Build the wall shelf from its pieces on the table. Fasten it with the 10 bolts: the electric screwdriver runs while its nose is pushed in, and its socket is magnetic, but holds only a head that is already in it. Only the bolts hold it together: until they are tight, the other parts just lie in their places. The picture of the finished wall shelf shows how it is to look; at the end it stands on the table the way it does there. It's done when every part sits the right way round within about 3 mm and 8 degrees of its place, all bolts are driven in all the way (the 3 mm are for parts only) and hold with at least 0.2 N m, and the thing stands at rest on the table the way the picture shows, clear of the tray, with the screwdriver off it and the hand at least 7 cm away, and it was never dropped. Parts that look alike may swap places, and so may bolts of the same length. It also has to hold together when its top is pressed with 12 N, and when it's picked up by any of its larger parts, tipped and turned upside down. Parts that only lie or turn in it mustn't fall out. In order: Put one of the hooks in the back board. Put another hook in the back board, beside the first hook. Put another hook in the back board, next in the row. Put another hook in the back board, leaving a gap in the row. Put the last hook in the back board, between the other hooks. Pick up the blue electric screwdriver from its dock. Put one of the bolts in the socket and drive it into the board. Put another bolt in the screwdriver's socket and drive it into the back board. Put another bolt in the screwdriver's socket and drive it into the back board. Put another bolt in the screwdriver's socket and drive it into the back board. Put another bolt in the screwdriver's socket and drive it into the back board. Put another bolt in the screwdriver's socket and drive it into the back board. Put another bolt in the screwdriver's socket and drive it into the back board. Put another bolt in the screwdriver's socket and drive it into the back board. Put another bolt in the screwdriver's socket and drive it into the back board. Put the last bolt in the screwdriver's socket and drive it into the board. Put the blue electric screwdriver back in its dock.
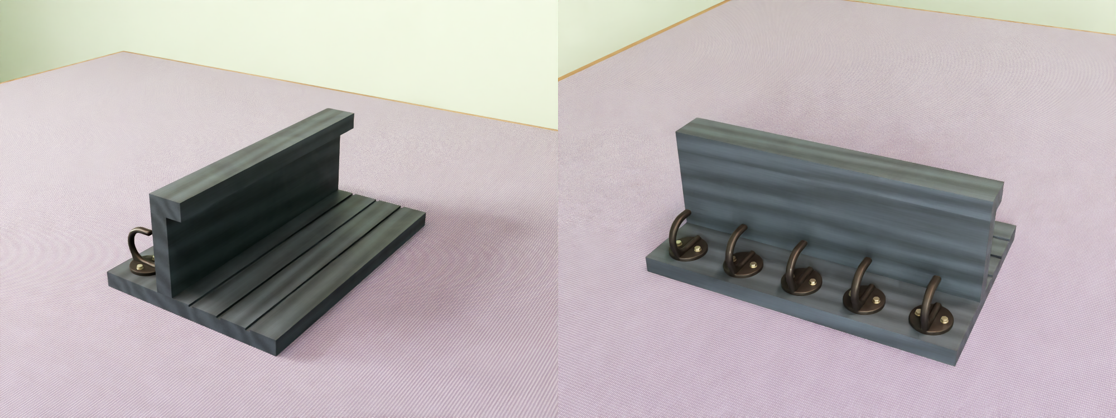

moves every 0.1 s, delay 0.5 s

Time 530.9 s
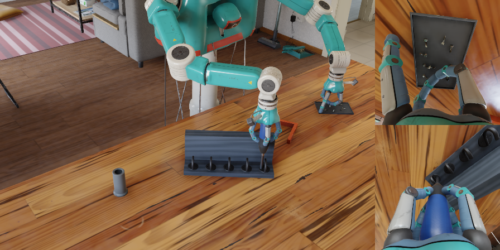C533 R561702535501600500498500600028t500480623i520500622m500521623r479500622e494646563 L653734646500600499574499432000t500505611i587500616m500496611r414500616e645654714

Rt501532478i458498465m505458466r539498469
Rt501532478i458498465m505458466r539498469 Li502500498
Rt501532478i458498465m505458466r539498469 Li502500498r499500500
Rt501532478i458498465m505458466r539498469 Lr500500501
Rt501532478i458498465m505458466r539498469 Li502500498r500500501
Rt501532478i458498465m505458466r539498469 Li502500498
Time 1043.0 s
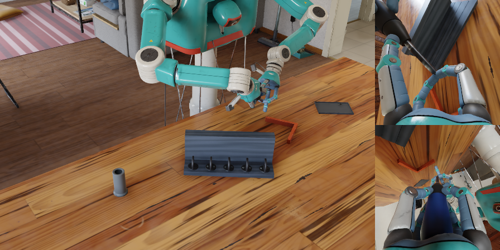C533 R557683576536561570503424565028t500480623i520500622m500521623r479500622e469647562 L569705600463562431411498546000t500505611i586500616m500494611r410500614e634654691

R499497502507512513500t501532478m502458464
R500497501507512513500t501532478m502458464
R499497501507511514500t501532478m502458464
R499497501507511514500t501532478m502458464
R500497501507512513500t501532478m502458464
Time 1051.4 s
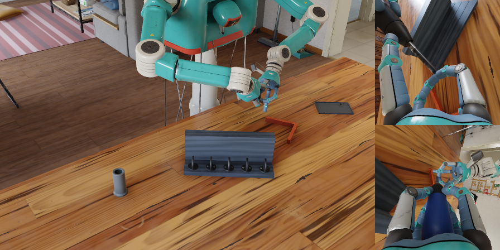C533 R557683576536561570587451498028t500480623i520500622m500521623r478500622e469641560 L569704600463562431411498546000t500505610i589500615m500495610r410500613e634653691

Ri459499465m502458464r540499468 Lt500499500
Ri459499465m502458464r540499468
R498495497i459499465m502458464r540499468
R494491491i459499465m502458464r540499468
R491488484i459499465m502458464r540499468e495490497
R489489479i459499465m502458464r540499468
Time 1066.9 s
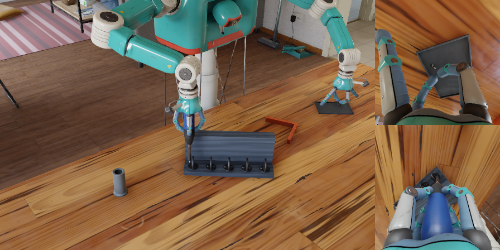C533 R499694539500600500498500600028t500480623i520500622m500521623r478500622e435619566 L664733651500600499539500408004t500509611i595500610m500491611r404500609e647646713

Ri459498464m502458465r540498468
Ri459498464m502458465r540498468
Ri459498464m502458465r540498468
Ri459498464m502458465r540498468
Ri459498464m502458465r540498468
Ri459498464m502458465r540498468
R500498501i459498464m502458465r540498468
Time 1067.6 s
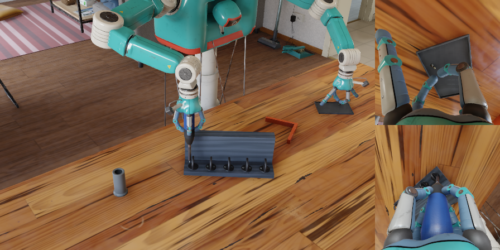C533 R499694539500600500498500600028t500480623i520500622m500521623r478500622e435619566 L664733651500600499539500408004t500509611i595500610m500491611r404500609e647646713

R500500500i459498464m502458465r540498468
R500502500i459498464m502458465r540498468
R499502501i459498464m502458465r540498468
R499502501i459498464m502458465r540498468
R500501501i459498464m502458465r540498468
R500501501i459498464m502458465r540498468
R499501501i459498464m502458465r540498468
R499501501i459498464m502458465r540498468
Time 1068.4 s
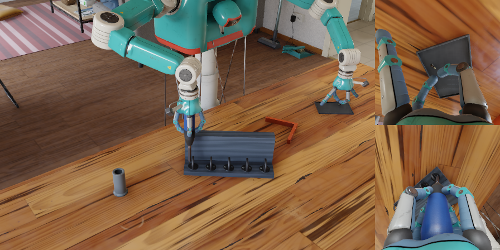C533 R499695539500600500498500600028t500480623i520500622m500521623r478500622e436620566 L664733651500600499539500408004t500509611i595500610m500491611r404500609e647646713

R499501500i459498464m502458465r540498468
R499501500i459498464m502458465r540498468
R499501500i459498464m502458465r540498468
Ri459498464m502458465r540498468
Ri459498464m502458465r540498468
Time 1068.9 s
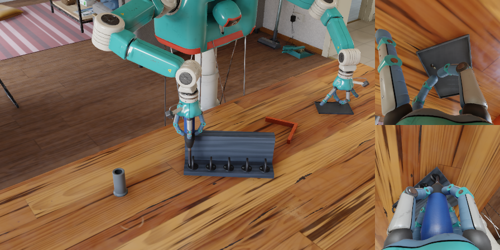C533 R499698539500600500498500600028t500480623i520500622m500521623r478500622e436621566 L664733651500600499539500408004t500509611i595500610m500491611r404500609e647646713

Ri459498464m502458465r540498468
Ri459498464m502458465r540498468
Ri459498464m502458465r540498468
Ri459498464m502458465r540498468
Ri459498464m502458465r540498468
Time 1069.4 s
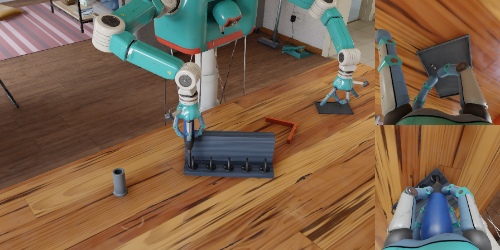C533 R499700539500600500498500600028t500480623i520500622m500521623r478500622e436622566 L664733651500600499539500408004t500509611i595500610m500491611r404500609e647646713

R500499501i459498464m502458465r540498468
Ri459498464m502458465r540498468
R500499500i459498464m502458465r540498468
R500500500501500500500i459498464m502458465r540498468
R500502500i459498464m502458465r540498468
R499503500i459498464m502458465r540498468
R499503500i459498465m502458465r540498468
R499503501i459498465m502458465r540498468
R499503502i459498465m502458465r540498468
R499504502i459498465m502458465r540498468
Ri459498465m502458465r540498468
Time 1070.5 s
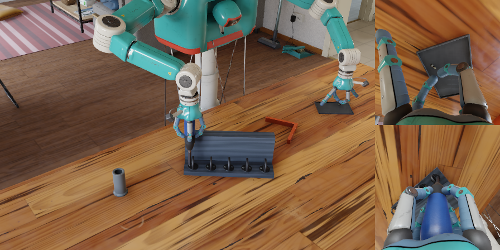C533 R500700539500600500498500600028t500480623i520500622m500521623r478500622e437623565 L664733651500600499539500408004t500509611i595500610m500491611r404500609e647646713

R499504501i459498465m502458465r540498468
R499504501i459498465m502458465r540498468
R499505501i459498466m502458466r540498469
Ri459498466m502458466r540498469
R499505501i459498466m502458466r540498469
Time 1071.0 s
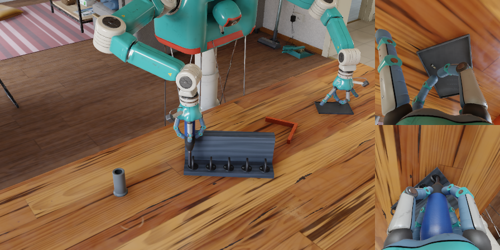C533 R500701539500600500498500600028t500480623i520500622m500521622r478500622e437623565 L664733651500600499539500408004t500509611i595500610m500491611r404500609e647646713

Ri459498466m502458466r540498468
Ri459498466m502458466r540498468
Ri459498466m502458466r540498468
Ri459498466m502458466r540498468
Ri459498466m502458466r540498468
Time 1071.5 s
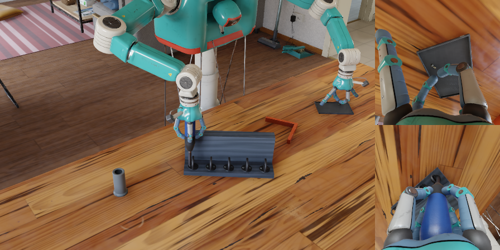C533 R500701539500600500498500600028t500480623i520500622m500521622r478500622e437624565 L664733651500600499539499408004t500509611i595500610m500491611r404500609e647646712

Ri459498466m502458466r540498468
Ri459498466m502458466r540498468
Ri459498466m502458466r540498468
Ri459498466m502458466r540498468
Ri459498466m502458466r540498468
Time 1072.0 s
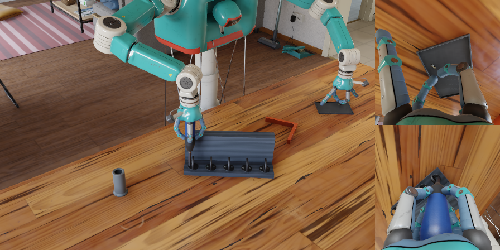C533 R500701539500600500498500600028t500480623i520500622m500521622r478500622e437624565 L664733651500600499539499408004t500509611i595500610m500491611r404500609e647646712

Ri459498466m502458466r540498468
Ri459498466m502458466r540498468
Ri459498466m502458466r540498468
Ri459498466m502458466r540498468
Ri459498466m502458466r540498468
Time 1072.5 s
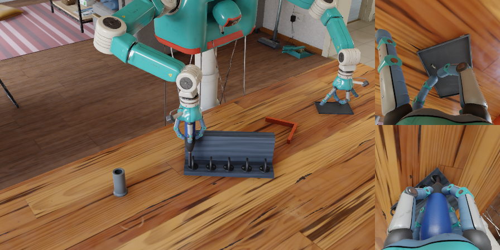C533 R500701539500600500498500600028t500480623i520500622m500521622r478500622e437624565 L664733651500600499539499408004t500509611i595500610m500491611r404500609e647646713

Ri459498466m502458466r540498468
Ri459498466m502458466r540498468
Ri459498466m502458466r540498468
Ri459498466m502458466r540498468
Ri459498466m502458466r540498468
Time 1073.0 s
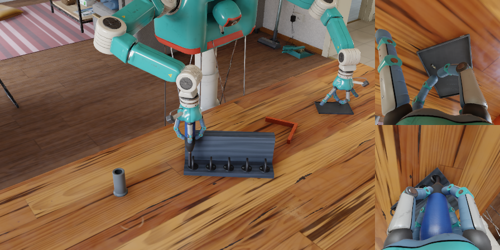C533 R500702539500600500498500600028t500480623i520500622m500521623r478500622e437624565 L664733651500600499539500408004t500509611i595500610m500491611r404500609e647646713

Ri459498466m502458466r540498468
R499503501500501500500i459498466m502458466r540498468
Ri459498466m502458466r540498468
Ri459498466m502458466r540498468
Ri459498466m502458466r540498468 L500500500500497500500
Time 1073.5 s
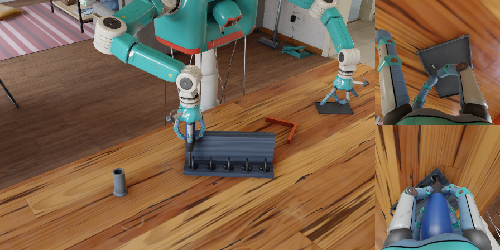C533 R500702539500600500498500600028t500480623i520500622m500521623r478500622e437624565 L664733651500600499539500408004t500509611i595500610m500491611r404500609e647646713

Ri459498466m502458466r540498468 L501501501500491500500
Ri459498466m502458466r540498468 L501502502500487500500
Ri459498466m502458466r540498468 L502502502500486500500
Ri459498466m502458466r540498468 L501503502500488500500
Ri459498466m502458466r540498468 L501503501500491499500
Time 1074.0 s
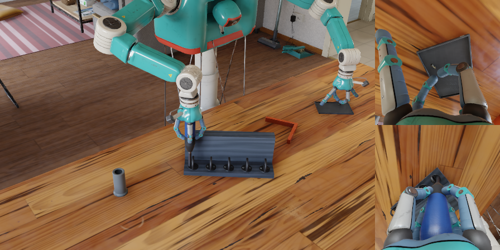C533 R500702539500600500498500600028t500480623i520500622m500521623r478500622e437624565 L664733651500600499540499408004t500509611i595500610m500491611r404500609e647646713

Ri459498466m502458466r540498468 L500503501500495499500
Ri459498466m502458466r540498468 L500503501
Rt501532477i459498466m502458466r540498468 L500503501
Ri459498466m502458466r540498468 L499502500
Ri459498466m502458466r540498468 L499501500
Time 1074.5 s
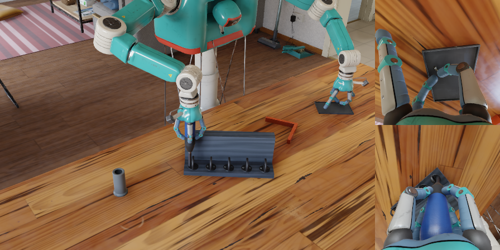C533 R500702539500600500498500600028t500480623i520500622m500521623r478500622e437624565 L665736652500600499559499419004t500509611i595500610m500491611r404500609e646648713

Ri459498466m502458466r540498468 L500501500
Ri459498466m502458466r540498468
R500498500i459498466m502458466r540498468
Ri459498466m502458466r540498468
Ri459498466m502458466r540498468
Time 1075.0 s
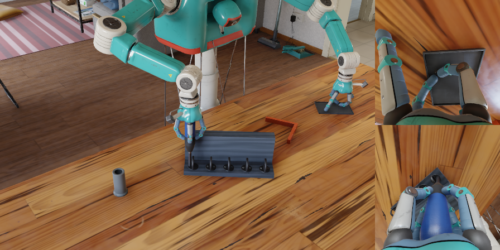C533 R500702539500600500498500600028t500480623i520500622m500521623r478500622e437624565 L665738652500600499562499421004t500509611i595500610m500491611r404500609e646649712

Ri459498466m502458466r540498468
Ri459498466m502458466r540498468
Ri459498466m502458466r540498468
Ri459498466m502458466r540498468
Ri459498466m502458466r540498468
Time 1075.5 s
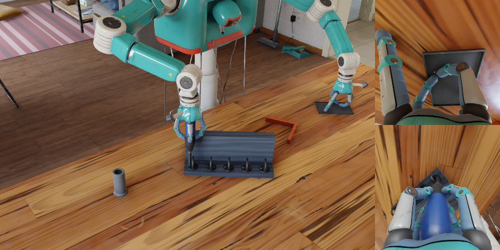C533 R500701539500600500498500600028t500480623i520500622m500521623r478500622e437624565 L666738652500600499562499421004t500509611i595500610m500491611r404500609e645649712

Ri459498466m502458466r540498468
Ri459498466m502458466r540498468 Lm500499501
Ri459498466m502458466r540498468 Lt500500499
Ri459498466m502458466r540498468 L499501500
Ri459498466m502458466r540498468 Lt500495500m500504501
Ri459498466m502458466r540498468
Ri459498466m502458466r540498468 L500501500m500505500
Ri459498466m502458466r540498468 L500499500t500499499m500502498
Ri459498466m502458466r540498468 Lt500498497i499500500m500505496r502500502
Ri459498466m502458466r540498468 L500502500t500497497i497500503r505500504
Ri459498466m502458466r540498468 Lt500496497i495500504m500506496
Ri459498466m502458466r540498468 Li495500504r505500504
Ri459498466m502458466r540498468 Li496500503r505500504
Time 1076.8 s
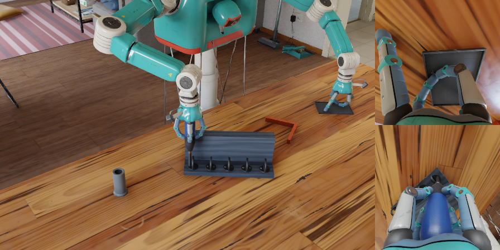C533 R500701539500600500498500600028t500480623i520500622m500521623r478500622e437624565 L665738652500600499562499421000t500505611i595500610m500494612r404500609e645649712

Ri459498466m502458466r540498468 Li496500503r505500504
Ri459498466m502458466r540498468 L500500501r505500504
Ri459498466m502458466r540498468 L500498501r505500504
Ri459498466m502458466r540498468 L499496500r505500504
Ri459498466m502458466r540498468 L498495498r506500504
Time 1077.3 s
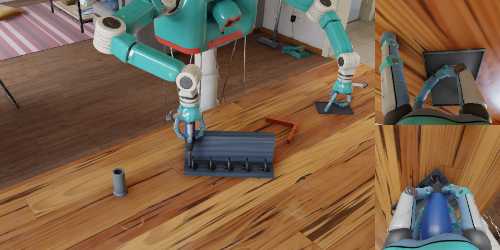C533 R500701539500600500498500600028t500480623i520500622m500521623r478500622e437624565 L665738652500600499562499421000t500505611i590500614m500494611r407500611e645649712

Ri459498466m502458466r540498468 L498496497
Ri459498466m502458465r540498467 L498498495r503500502
Ri459498466m502458466r540498468 L498500495r505500503
Ri459498466m502458466r540498468 L498501496r506500503
Ri459498466m502458466r540498468 L499501497r505500503
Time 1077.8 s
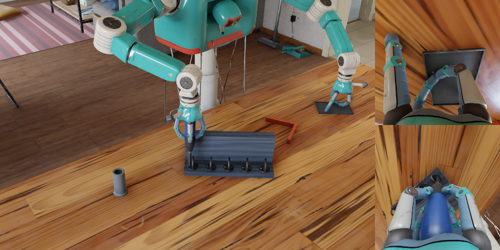C533 R500701539500600500498500600028t500480623i520500622m500521623r478500622e437624565 L665738652500600499561499421000t500505611i587500616m500494611r409500613e646649712

Ri459498466m502458466r540498468 L499502498r506500503
Ri459498466m502458465r540498467 L499503498t500498499m500504498r503500502
Ri459498466m502458465r540498467 Lt500499500m500501500r500500501
Ri459498466m502458466r540498468 Lt500501500m500499500r499500500
Ri459498466m502458466r540498468 Lt500503500m500497500
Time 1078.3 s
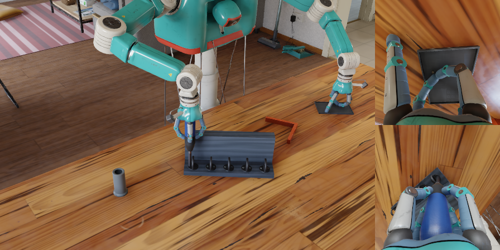C533 R500701539500600500498500600028t500480623i520500622m500521623r478500622e437624565 L664737650500600499561499421000t500505611i586500617m500494611r415500617e645649711

Ri459498466m502458466r540498467 Lr501500500
Ri459498466m502458466r540498467 Lt500502500m500498500
Ri459498466m502458465r540498467 Lr500500499
Ri459498466m502458465r540498467
Ri459498466m502458466r540498467
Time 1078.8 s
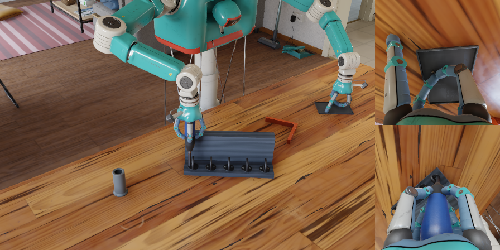C533 R500701539500600500498500600028t500480623i520500622m500521623r478500622e437624565 L664738650499600498561499421000t500505611i586500617m500494611r415500617e645649710

Ri459498466m502458466r540498467 L499502499r501500501
Ri459498466m502458466r540498467 L500503499
Ri459498466m502458466r540498467
Ri459498466m502458466r540498467 Lt500495500i510500492m500505500r490500493
Ri459498466m502458466r540498467
Ri459498466m502458466r540498467 Lm500505500
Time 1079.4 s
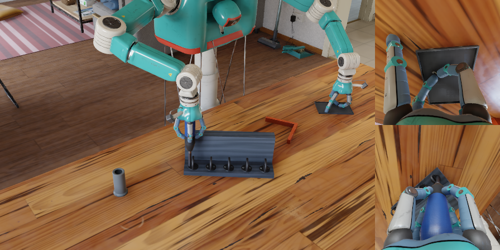C533 R500701539500600500498500600028t500480623i520500622m500521623r478500622e437624565 L664738650499600498561499421003t500508611i586500617m500491611r415500616e645649710

Ri459498466m502458466r540498467 Lt500499498m500503497
Ri459498466m502458466r540498467 Lt500497497i499500501m500506495r497500498
Ri459498466m502458466r540498467 Li496500504r501500501
Ri459498466m502458466r540498467 L497501496t500496497i494500505m500506496r502500501
Ri459498466m502458466r540498467 L497498497i494500505r502500501
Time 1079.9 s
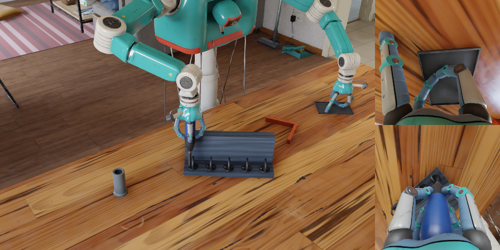C533 R500701539500600500498500600028t500480623i520500622m500521623r478500622e437624565 L665738650499600498561499421000t500505611i594500611m500494612r412500615e645650711

Ri459498466m502458466r540498467 L498495497i495500504r502500502
Ri459498466m502458466r540498467 L499494498i496500503r505500503
Ri459498466m502458466r540498467 L500491498
Ri459498466m502458466r540498467 L501489498i498500501r502500501
Ri459498466m502458466r540498467 L501489500r502500501
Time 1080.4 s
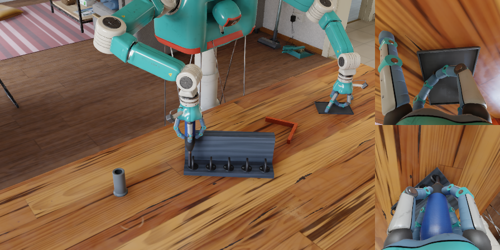C533 R500701539500600500498500600028t500480623i520500622m500521623r478500622e437624565 L665738650499600498561499420000t500505611i591500613m500494611r413500616e645649711

Ri459498466m502458466r540498467 Lr503500501
Ri459498466m502458466r540498467 L500497500i497500502
Ri459498466m502458466r540498467 Li496500503r503500501
Ri459498466m502458466r540498467
Ri459498466m502458466r540498467 Li499500500
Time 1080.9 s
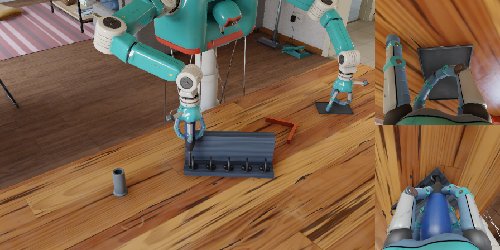C533 R500701539500600500498500600028t500480623i520500622m500521623r478500622e437624565 L665734649500600499561499421000t500505611i586500617m500494611r418500619e646648711

Ri459498466m502458466r540498467 Li503500498
Ri459498466m502458466r540498467 Li503500498
Ri459498466m502458466r540498467
Ri459498466m502458466r540498467 Lt500496498i504500498r499500500
Ri459498466m502458466r540498467 Lt500497498i504500497m500505497r497500499
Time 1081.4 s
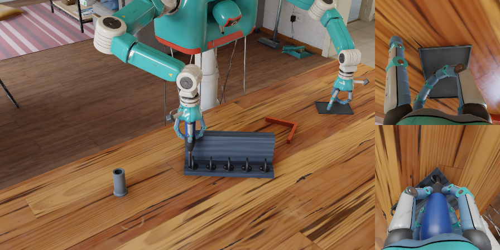C533 R500701539500600500498500600028t500480623i520500622m500521623r478500622e437624565 L665733649500600499562499421000t500505611i583500619m500494611r422500621e646647711

Ri459498466m502458466r540498467 Lr496500498
Ri459498466m502458466r540498467
Ri459498466m502458466r540498467 Li499500500m500504497r497500498
Ri459498466m502458466r540498467 Lr497500498
Ri459498466m502458466r540498467 Lr497500498
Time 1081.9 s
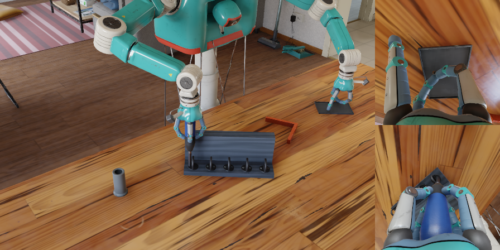C533 R500701539500600500498500600028t500480623i520500622m500521623r478500622e437624565 L665734649500600499562499421000t500505611i585500618m500494611r422500620e646647711

Ri459498466m502458466r540498467
Ri459498466m502458466r540498467 Lr498500499
Ri459498466m502458466r540498467
Ri459498466m502458466r540498467 Lt500498498
Ri459498466m502458466r540498467 Li501500500r499500500
Ri459498466m502458466r540498467
Ri459498466m502458466r540498467
Ri459498466m502458466r540498467 Lr500500499
Ri459498466m502458466r540498467 Li501500499r499500499
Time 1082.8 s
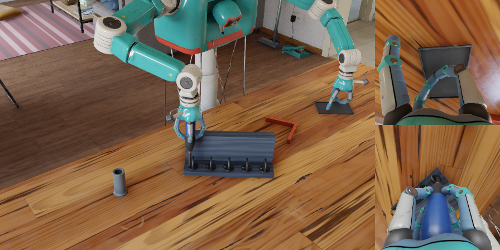C533 R500701539500600500498500600028t500480623i520500622m500521623r478500622e437624565 L665734649500600499562499421000t500505611i585500617m500494612r415500617e646647711

Ri459498466m502458466r540498467 Lr499500499
Ri459498466m502458466r540498467
Ri459498466m502458466r540498467 Li499500500r501500500
Ri459498466m502458466r540498467
Ri459498466m502458466r540498467
Ri459498466m502458466r540498467
Ri459498466m502458466r540498467 Li501500500r499500500
Ri459498466m502458466r540498467
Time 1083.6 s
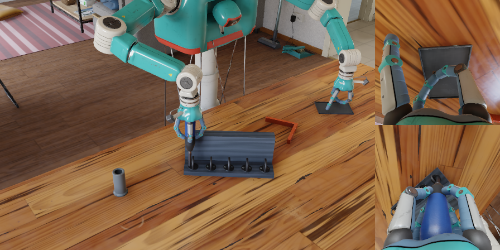C533 R500701539500600500498500600028t500480623i520500622m500521623r478500622e437624565 L665734649500600499562499421000t500505611i586500616m500494611r414500616e646647711

Ri459498466m502458466r540498467
Ri459498466m502458466r540498467
Ri459498466m502458466r540498467
Ri459498466m502458466r540498467
Ri459498466m502458466r540498467
Ri459498466m502458466r540498467
Ri459498466m502458466r540498467
Ri459498466m502458466r540498467
Ri459498466m502458466r540498467
Ri459498466m502458466r540498467
Ri459498466m502458466r540498467
Ri459498466m502458466r540498467
Ri459498466m502458466r540498467
Ri459498466m502458466r540498467
Ri459498466m502458466r540498467
Ri459498466m502458466r540498467
Ri459498466m502458466r540498467
Ri459498466m502458466r540498467
Ri459498466m502458466r540498467
Ri459498466m502458466r540498467
Ri459498466m502458466r540498467
Ri459498466m502458466r540498467
Ri459498466m502458466r540498467
Ri459498467m502458466r540498467
Ri459498467m502458466r540498467
Ri459498466m502458466r540498467
Ri459498466m502458466r540498467
Ri459498467m502458466r540498467
Ri459498467m502458466r540498467
Ri459498467m502458466r540498467
Ri459498467m502458466r540498467
Ri459498467m502458466r540498467
Ri459498467m502458466r540498467
Ri459498467m502458466r540498467
Ri459498467m502458466r540498467
Ri459498467m502458466r540498467
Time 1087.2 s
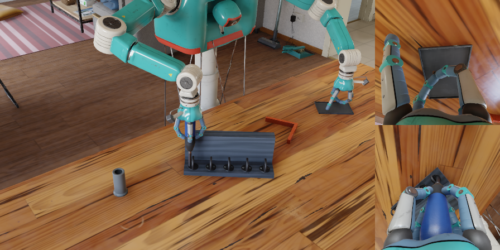C533 R500701539500600500498500600028t500480623i520500622m500521623r478500622e437624565 L665734649500600499562499421000t500505611i587500616m500494611r413500616e646647711

Ri459498467m502458466r540498467
Ri459498467m502458466r540498467
Ri459498467m502458466r540498467
Ri459498467m502458466r540498467
Ri459498467m502458466r540498467
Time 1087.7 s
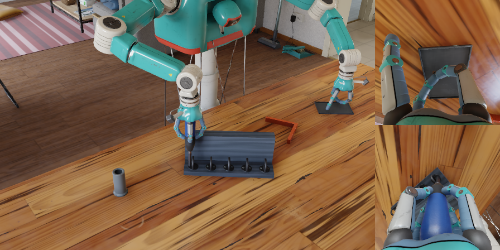C533 R500701539500600500498500600028t500480623i520500622m500521623r478500622e437624565 L665734649500600499562499421000t500505611i587500616m500494611r413500616e646647711

Ri459498467m502458466r540498467
Ri459498467m502458466r540498467
Ri459498467m502458466r540498467
Ri459498467m502458466r540498467
Ri459498467m502458466r540498467
Ri459498467m502458466r540498467
Ri459498467m502458466r540498467
Ri459498467m502458466r540498467
Ri459498467m502458466r540498467
Ri459498467m502458466r540498467
Ri459498467m502458466r540498467
Ri459498467m502458466r540498467
Ri459498467m502458466r540498467
Ri459498467m502458466r540498467
Ri459498467m502458466r540498467
Ri459498467m502458466r540498467
Ri459498467m502458466r540498467
Ri459498467m502458466r540498467
Ri459498467m502458466r540498467
Ri459498467m502458466r540498467
Ri459498467m502458466r540498467
Ri459498467m502458466r540498467
Ri459498467m502458466r540498467
Ri459498467m502458466r540498467
Ri459498467m502458466r540498467
Ri459498467m502458466r540498467
Ri459498467m502458466r540498467
Ri459498467m502458466r540498467
Ri459498467m502458466r540498467
Ri459498467m502458466r540498467
Ri459498467m502458466r540498467
Ri459498467m502458466r540498467
Ri459498467m502458466r540498467
Ri459498467m502458466r540498467
Ri459498467m502458466r540498467
Ri459498467m502458466r540498467
Ri459498467m502458466r540498467
Ri459498467m502458466r540498467
Ri459498467m502458466r540498467
Ri459498467m502458466r540498467
Ri459498467m502458466r540498467
Ri459498467m502458466r540498467
Ri459498467m502458466r540498467
Ri459498467m502458466r540498467
Ri459498467m502458466r540498467
Ri459498467m502458467r540498467
Ri459498467m502458467r540498467
Ri459498467m502458466r540498467
Ri459498467m502458466r540498467
Ri459498467m502458467r540498467
Ri459498467m502458467r540498467
Ri459498467m502458467r540498467
Ri459498467m502458466r540498467
Ri459498467m502458466r540498467
Ri459498467m502458467r540498467
Ri459498467m502458467r540498467
Ri459498467m502458467r540498467
R499497501i459498467m502458467r540498467 L499492500
R498491501i459498467m502458467r540498467 L499483500
R497483500i459498467m502458467r540498467 L490478496497508501500
R497474498i459498466m502458466r540498467 L476480491494519503500
R498467499i459498466m502458466r540498467 L465483484491527503500
R499460499i459498466m502458466r540498467 L459486479489532502500
R501455499i459498466m502458466r540498467 L458487478488534501500
R502454499i459498466m502458466r540498467 L458488480487535500500
